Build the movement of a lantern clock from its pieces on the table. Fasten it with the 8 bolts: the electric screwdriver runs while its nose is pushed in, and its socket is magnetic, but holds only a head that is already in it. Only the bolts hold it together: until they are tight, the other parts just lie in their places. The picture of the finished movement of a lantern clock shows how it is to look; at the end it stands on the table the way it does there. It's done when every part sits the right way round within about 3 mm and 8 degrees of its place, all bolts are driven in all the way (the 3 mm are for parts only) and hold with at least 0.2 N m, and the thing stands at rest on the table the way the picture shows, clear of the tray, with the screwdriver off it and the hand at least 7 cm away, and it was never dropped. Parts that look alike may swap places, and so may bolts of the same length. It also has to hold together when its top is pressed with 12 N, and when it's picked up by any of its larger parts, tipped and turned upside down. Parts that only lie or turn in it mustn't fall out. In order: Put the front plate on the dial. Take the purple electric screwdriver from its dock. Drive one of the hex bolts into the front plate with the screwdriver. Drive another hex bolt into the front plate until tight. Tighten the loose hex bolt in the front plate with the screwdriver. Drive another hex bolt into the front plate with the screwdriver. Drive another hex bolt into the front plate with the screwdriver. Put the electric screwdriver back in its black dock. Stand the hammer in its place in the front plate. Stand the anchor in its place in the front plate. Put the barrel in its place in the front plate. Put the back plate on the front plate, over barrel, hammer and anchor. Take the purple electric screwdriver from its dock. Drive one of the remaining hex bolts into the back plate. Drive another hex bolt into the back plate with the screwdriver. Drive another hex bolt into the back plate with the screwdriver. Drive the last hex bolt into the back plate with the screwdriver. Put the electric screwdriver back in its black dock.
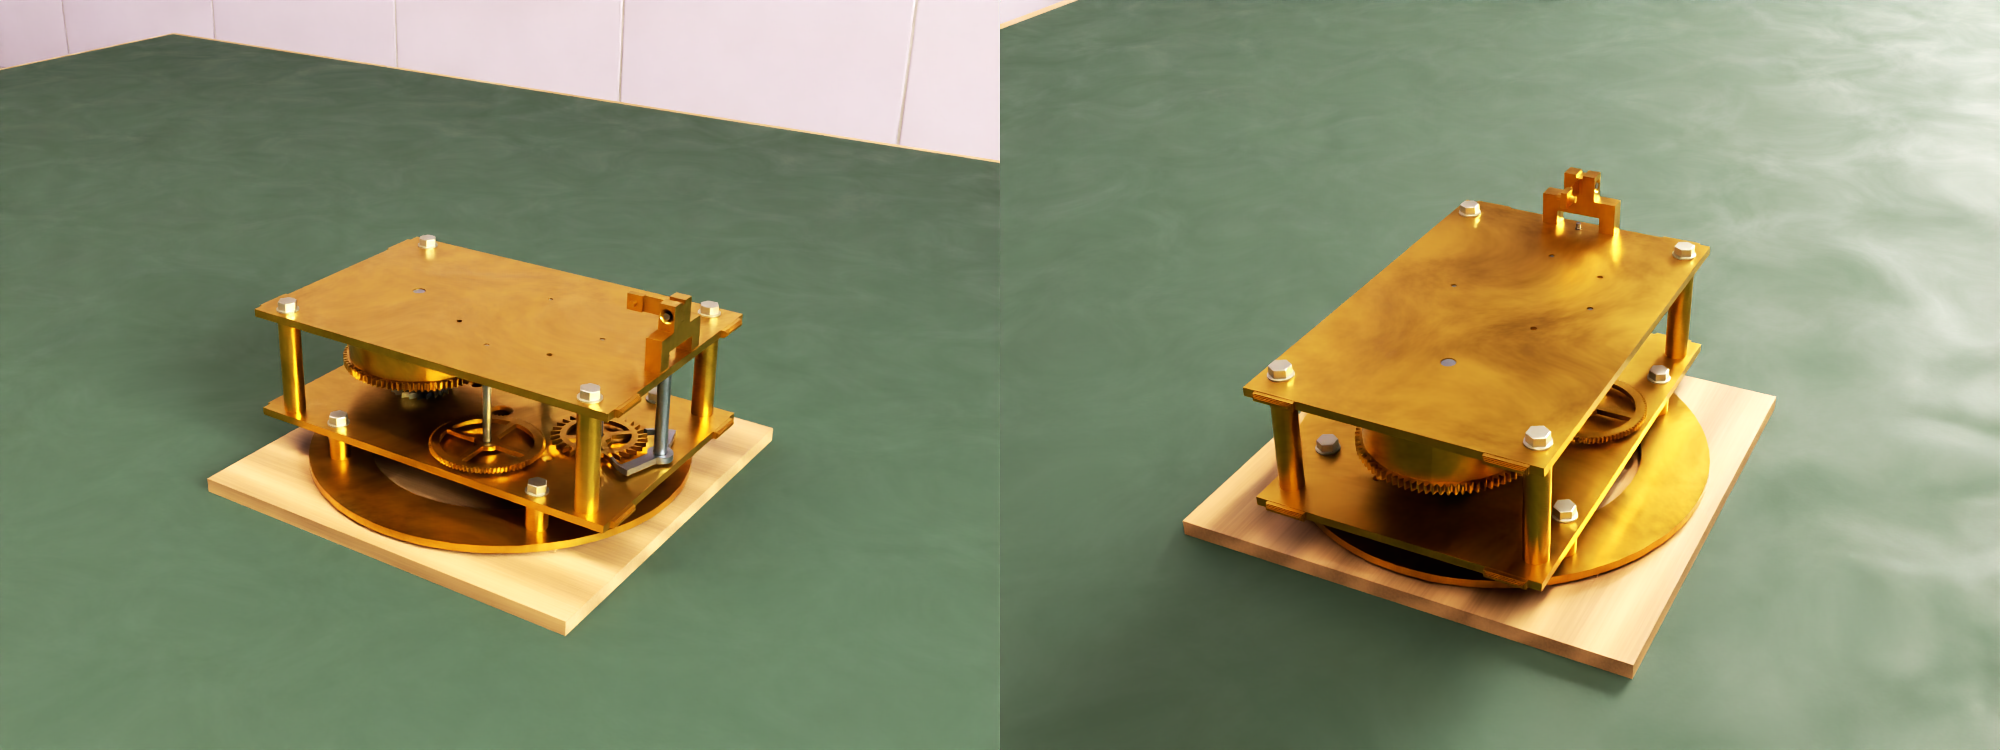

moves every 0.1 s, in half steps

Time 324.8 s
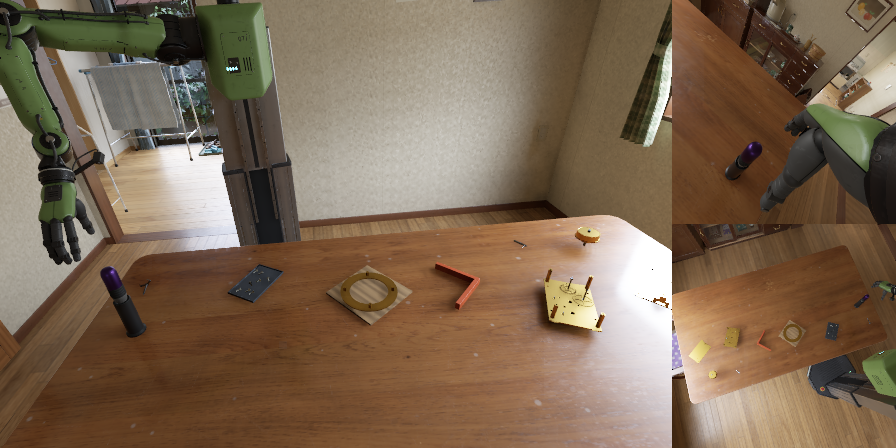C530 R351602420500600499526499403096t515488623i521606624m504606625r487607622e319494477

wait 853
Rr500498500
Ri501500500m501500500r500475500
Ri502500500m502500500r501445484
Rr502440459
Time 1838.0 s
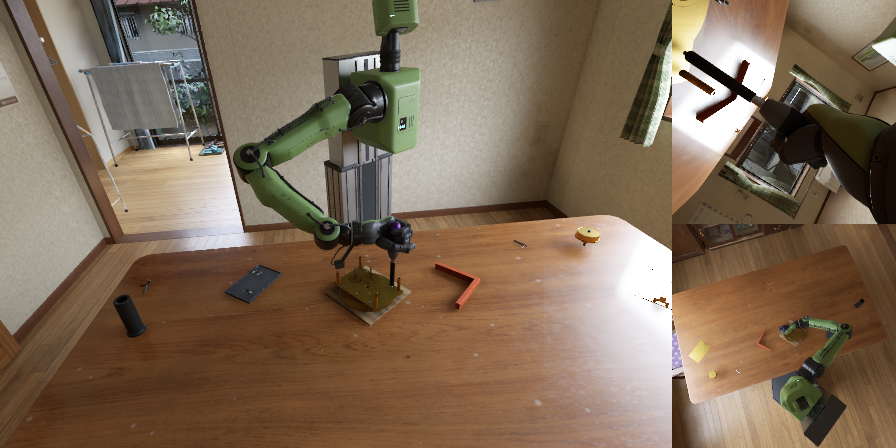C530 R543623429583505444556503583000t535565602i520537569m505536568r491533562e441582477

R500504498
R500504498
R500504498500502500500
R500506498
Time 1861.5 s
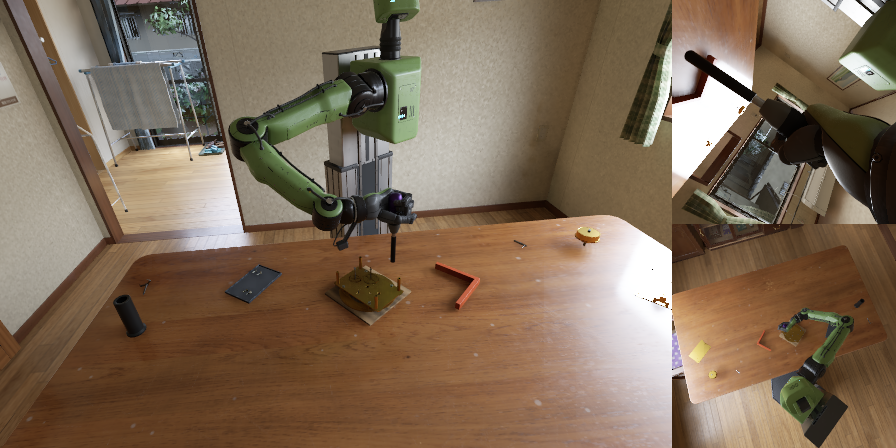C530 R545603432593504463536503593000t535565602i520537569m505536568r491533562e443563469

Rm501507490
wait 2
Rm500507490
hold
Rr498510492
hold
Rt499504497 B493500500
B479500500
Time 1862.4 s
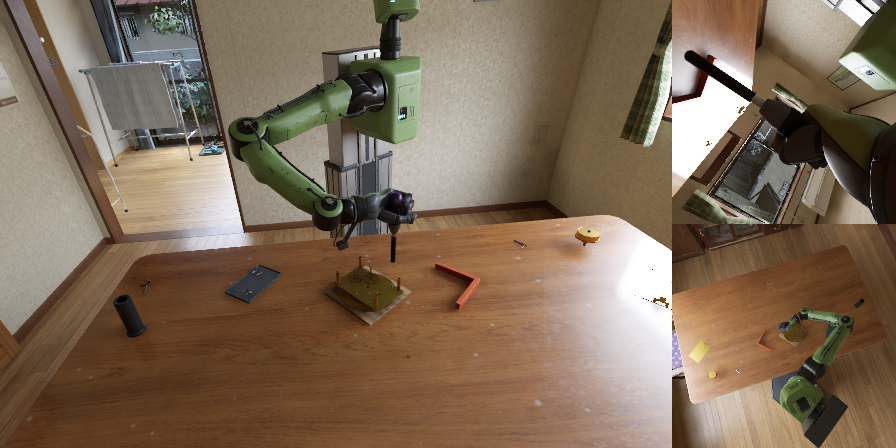C530 R545603432593505463536503593000t535565602i520537569m506536568r490533562e443563470

B462500501
Rm499507490 B452500501
R496494509r499510492 B449500501
B454500501
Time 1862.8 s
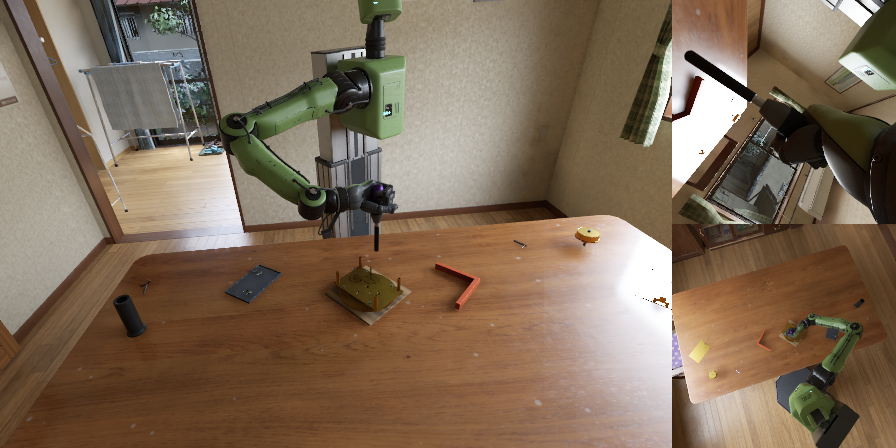C530 R534603448593504464536503593000t535565602i520537569m505536568r490533562e432563484

B467500501
Rm500507490 B485500500
R502502493 B497500495
R499506488 B501500484
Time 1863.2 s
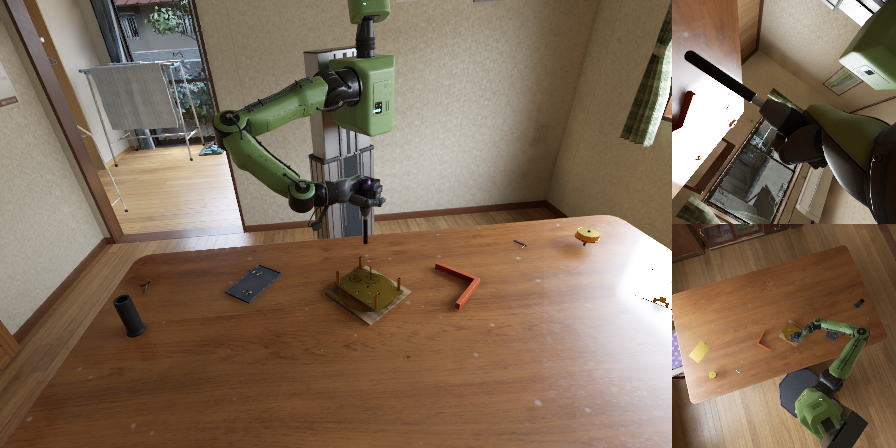C530 R529603455593504463536503593000t535565602i520537569m505536568r490533562e427563491

R486510487502502500500r500510492 B501500471
R472514489501504498500 B500500459
R466518488501504498500 B500500448
R469518485500504498500 B500500439
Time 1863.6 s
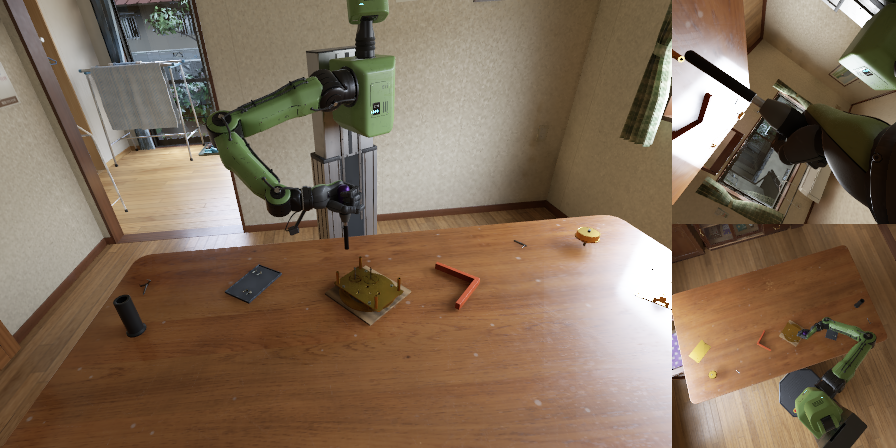C530 R510606451588503452548501588000t535565602i520537569m505536568r491534562e418565503

R473518484500504500500 B500500431
R475514490502504500500 B500500426
R476512496 B500500422
R481510499500502500500 B500500420
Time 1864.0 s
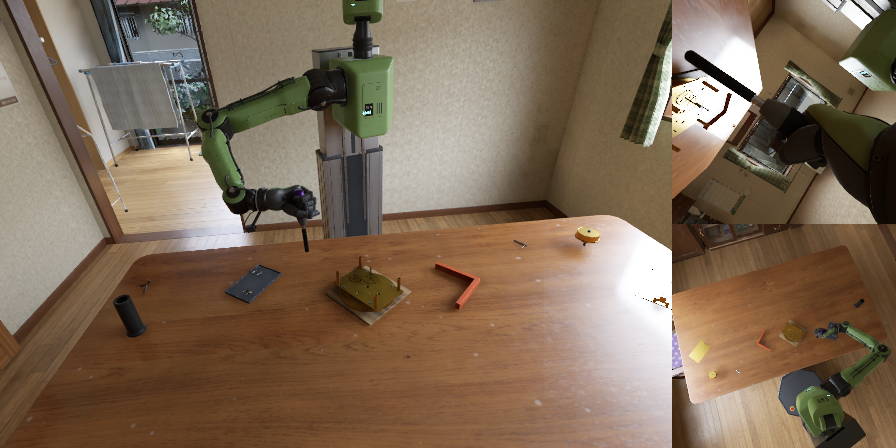C530 R477609455574502433567500574000t535565602i520537569m505536568r491534562e403567527

R489506499500502500500 B500500420
Rr499510491 B500500422
R504498499 B500500425
R510494499 B500500432
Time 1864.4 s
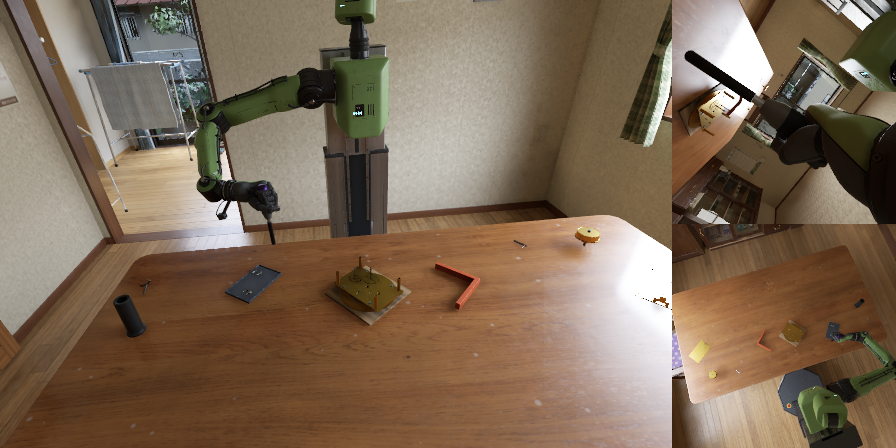C530 R448610468556502417583500556000t535565602i520537568m505536568r491533562e395568555

R516492498500498502500 B500500440
R523488494 B500500449
R529484493503496503500r498510492 B500500460
R533482492503496503500m501507490 B500500472
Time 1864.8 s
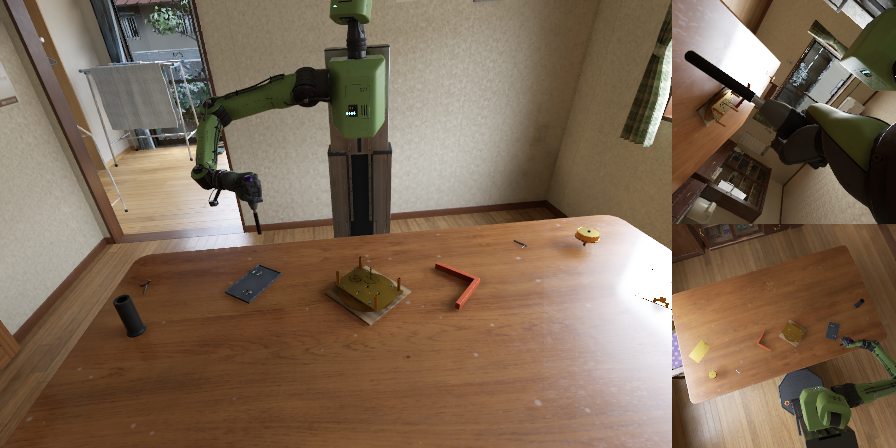C530 R436608479544502410590501544000t535565602i520537568m505536568r491533562e392567574

R535480493503496503500 B500500484
R537480492503496503500 B503500495
R536480495503496503500r499510492 B511500505
R531484494501496504500 B525500512
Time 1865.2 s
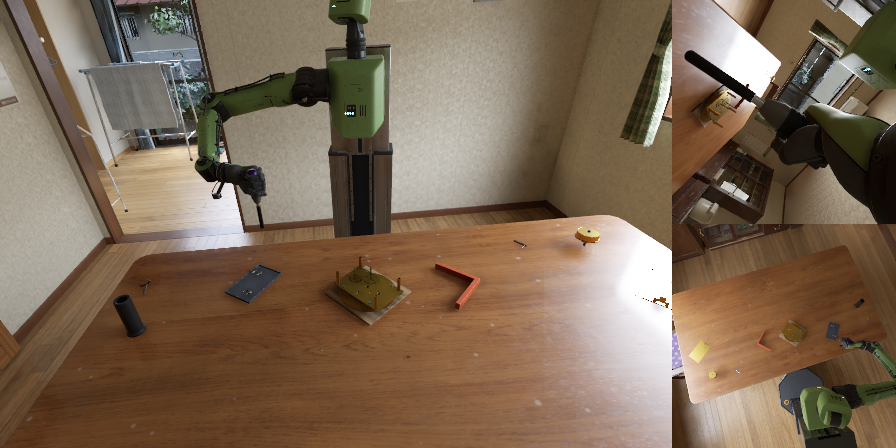C530 R440603478544504410590502545000t535565602i520537568m506536568r490533562e391563573

R525488494502496501500m500507490 B539501518
R518492491502496501500 B551501522
R515492492502496501500 B559501525
R510494498 B563501526
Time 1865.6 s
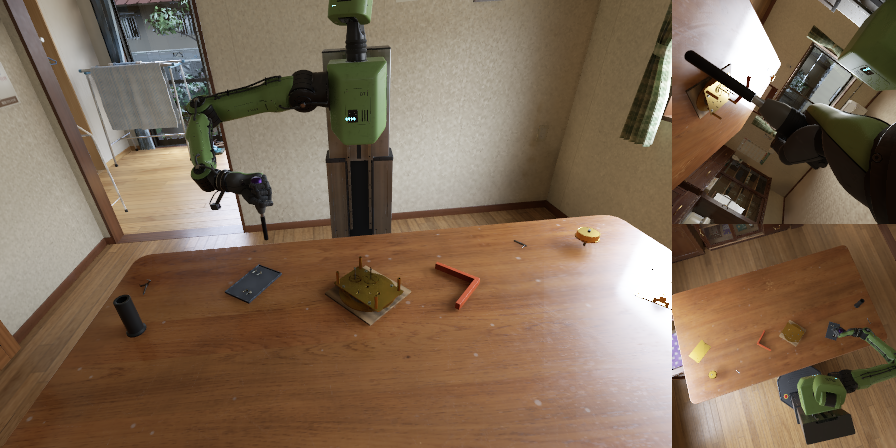C530 R449601454552505415585503552000t535565602i520537568m506536568r490533562e390561545

R508496500 B563502528
R506498500500498502500m499507491 B560502526
R502498501 B554501522
R496502501500500500500 B544501517
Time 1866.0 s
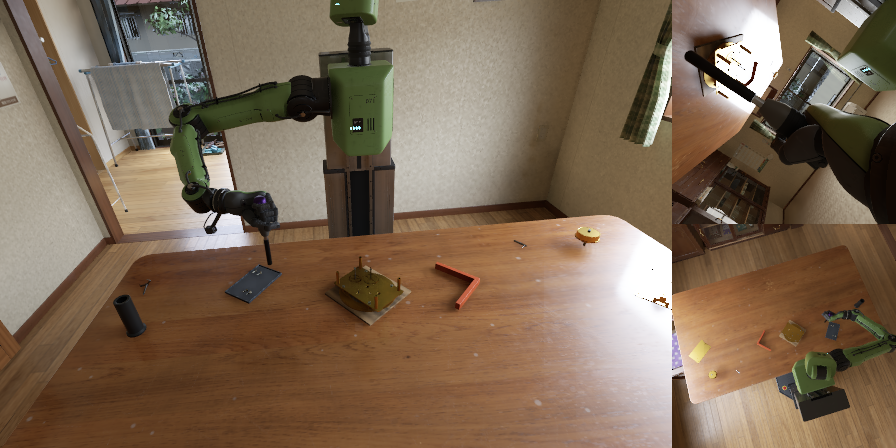C530 R458601423559506419581504559000t535565602i520537569m505536568r490533562e391561510

R493502504 B532500513
R491502504500502500500 B518500507
R488504503500502500500r500510492
R489504505i502508487
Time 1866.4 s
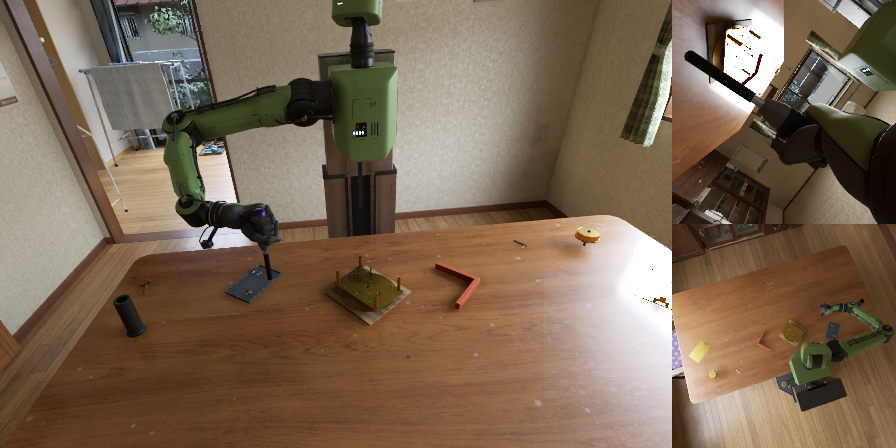C530 R460602413560505420580503560000t535565602i520537569m505536568r491533562e392562498

R493504504502502500500t498504498
R496502499502502500500
R499502494m500507490
Rr499510492
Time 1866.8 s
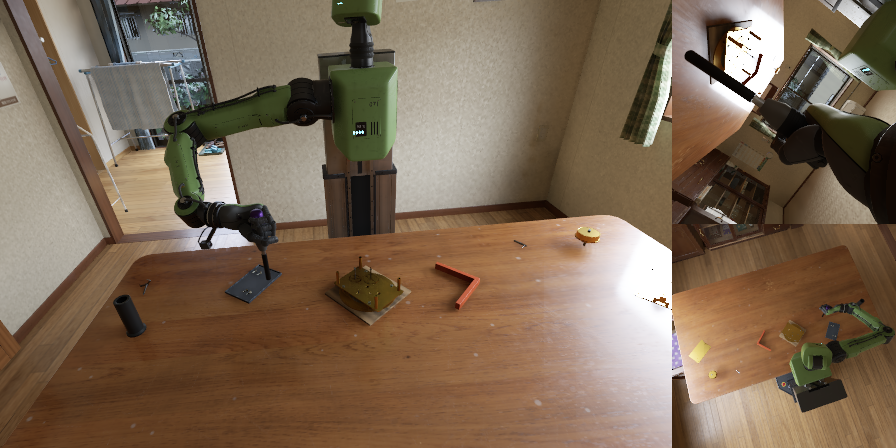C530 R458603413559505419581502559000t535565602i520537569m505536568r491533562e392563499

Ri501508487
hold
Rt499504498
hold
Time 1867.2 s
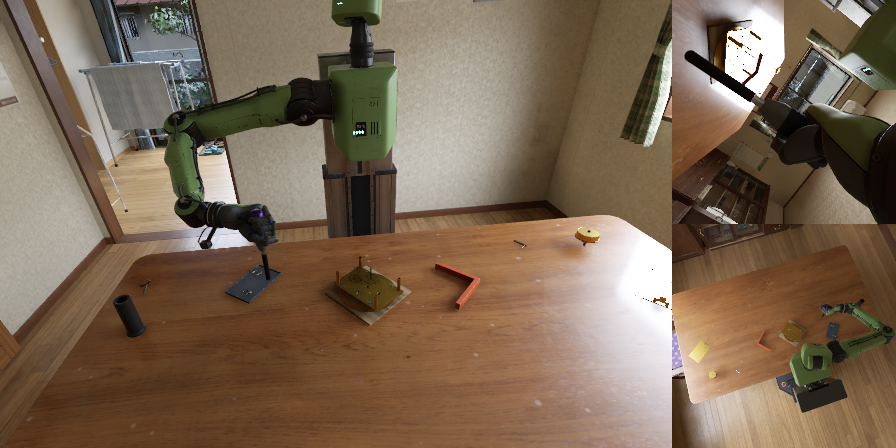C530 R458603413559505419581503559000t535565602i520537569m505536568r491533562e392563499

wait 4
Rr498510492
hold
hold
Rm501507491
Rt498504497
hold
Rr499510492
hold
hold
Rm500507490
hold
hold
Rm499507491
hold
hold
Rr500510492
hold
hold
R500498500t499503498
R500490500
R502478500r499510492e500480500
